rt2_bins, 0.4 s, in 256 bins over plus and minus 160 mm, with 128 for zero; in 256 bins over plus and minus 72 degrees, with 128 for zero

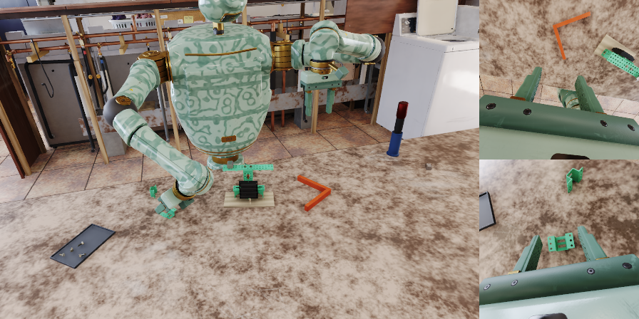R 455 -250 808, -53 -46 -71, -66 75 2, 60. L 419 247 1042, 0 1 -100, 1 -100 -1, 56. Base. Camera 1264 -163 1392, -86 16 -49, 21 98 -5

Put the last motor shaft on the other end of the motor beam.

0 129 127 126 127 128 125 116 128 128 128 128 128 128 125 128 128 128
